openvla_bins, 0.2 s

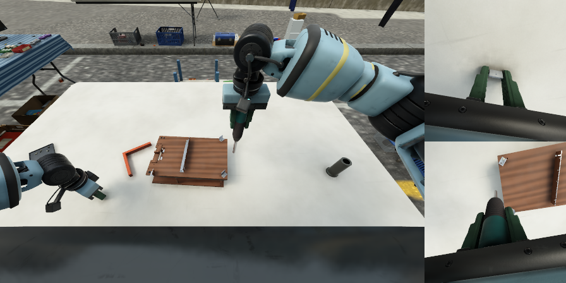R 83 -54 463, 0 63 78, -100 0 0, 32. L -442 208 591, 0 62 78, -91 -33 26, 23. Base. Camera 608, 0 -62 -78

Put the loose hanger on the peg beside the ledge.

128 128 128 128 128 128 0 128 128 128 128 128 127 20 128 128 128
